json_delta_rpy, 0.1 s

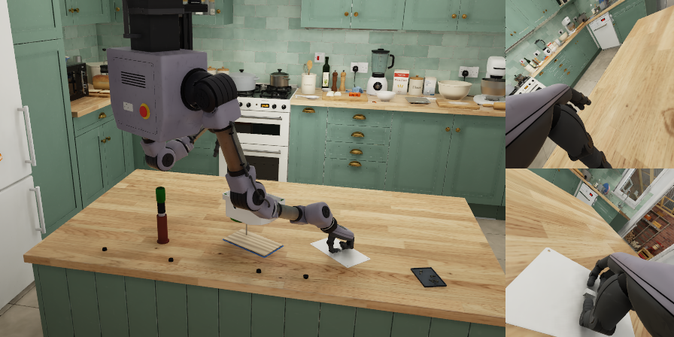R 521 -392 0, 7 -3 -100, 90 -42 8, 10, tips 16 29 108, 22 64 110, 5 44 74, -11 40 66, -27 38 60. L 546 265 245, 0 0 -100, -100 0 0, 96, tips 15 12 123, 26 -105 124, 5 -106 125, -16 -106 122, -40 -102 103. Base. Camera -903 -1236 901, 70 64 -33, 68 -73 1

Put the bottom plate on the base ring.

{"right": {"thumb": {"thumb_x": -0.5, "thumb_y": 1.7, "thumb_z": 0.8}, "index": {"index_x": 0.1, "index_y": -1.6, "index_z": 0.0}}}
